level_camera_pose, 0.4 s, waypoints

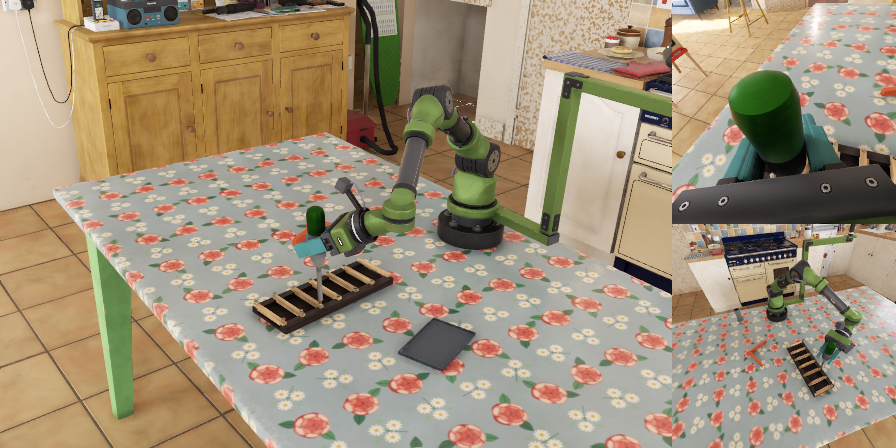R -46 652 1260, -78 49 38, 42 -4 91, 42. Camera 814, 1 43 90, 100 -2 0
R489663565422549538542496591042

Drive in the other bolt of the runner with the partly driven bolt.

R488664565422549538542496591033
